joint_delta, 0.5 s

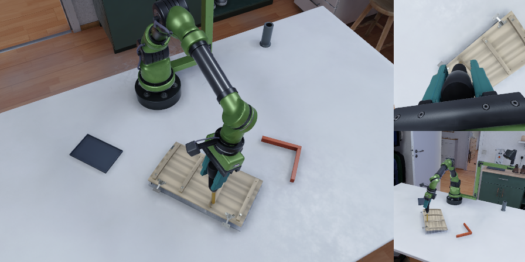R joints 0 32 3 75 -45 87 -113, 497 -45 194, 3 -29 -96, -100 -9 0, 39. Camera 854 -260 967, -53 26 -81, 45 90 0

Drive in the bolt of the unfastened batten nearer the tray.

R500507498504497504498461
